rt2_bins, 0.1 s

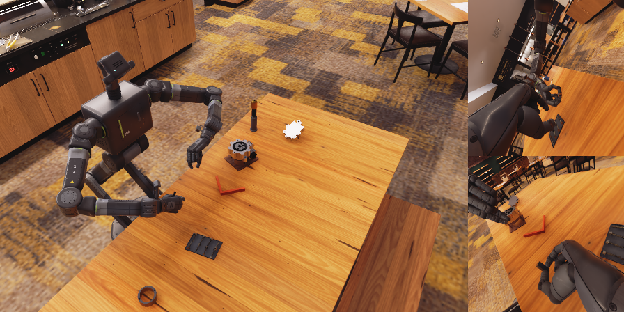R 419 -117 121, -59 59 -56, 79 55 -26, 1, tips 18 35 106, 19 56 108, 6 45 63, -10 43 56, -22 42 51. L 436 32 209, 28 -46 -84, 30 87 -38, 10, tips 16 -29 124, 15 -65 126, 6 -44 74, -10 -41 66, -21 -39 59. Base. Camera 1280 -867 1383, -42 61 -67, 84 55 -2

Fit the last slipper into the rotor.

0 128 128 128 128 128 128 255 128 128 128 128 128 128 128 128 128 128 128 128 128 128 128 126 119 129 128 123 115 230 128 128 128 128 128 128 128 128 128 128 128 128 128 128 128 128 128 128
